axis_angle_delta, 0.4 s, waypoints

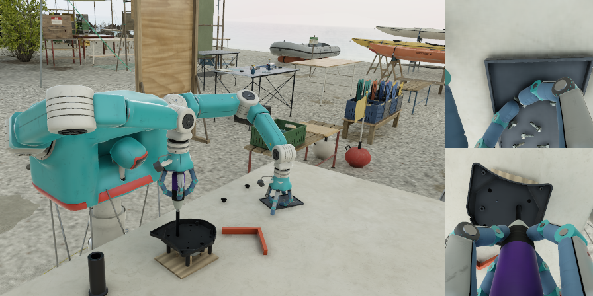R 372 -26 211, 0 0 -100, -80 60 0, 28, tips 0 -22 120, 21 0 119, 0 19 119, -21 0 120. L 427 477 2, 0 0 -100, -96 -28 0, 6, tips 0 9 111, 96 0 108, 0 -10 111, -96 0 108. Base. Camera 1049 -732 675, -57 76 -32, 79 61 5

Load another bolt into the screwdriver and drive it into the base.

right position: 0.0 0.0 -0.4; rotation: -0.46 0.86 -0.22 0.2; gripper: 1.3; thumb: 0.0 2.3 -1.4; index: -3.4 0.4 -2.4; middle: -0.2 -3.4 -2.6; ring: 3.5 0.4 -2.6
left position: 0.0 0.0 -0.2; rotation: -0.99 0.13 -0.04 0.4; gripper: 0.0; thumb: 0.0 -0.6 0.0; index: 0.0 0.0 0.0; middle: 0.0 0.6 0.0; ring: 0.0 0.0 -0.1
base: 0.0 0.0 0.0
